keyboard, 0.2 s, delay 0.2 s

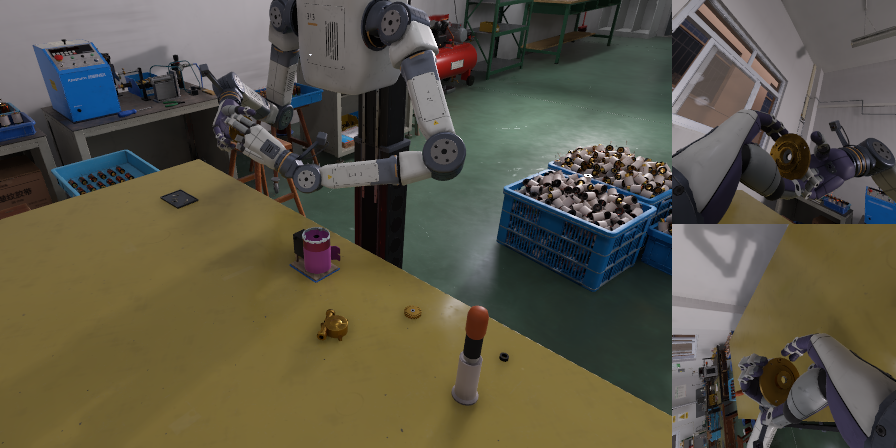R -253 385 1157, 67 -2 -74, -56 64 -52, 85, tips 15 -3 125, 24 97 125, 6 97 125, -10 40 66, -21 39 59. L -246 388 1149, -67 1 75, 48 77 42, 66, tips 16 -6 125, 23 -87 125, 6 -87 125, -10 -43 56, -22 -42 51. Base. Camera 712, -1 50 86, 100 2 0

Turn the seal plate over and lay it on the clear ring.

R> a14 f1 w15 q1 j2 L> d3 f2 s14 k1 q2 l1 x15
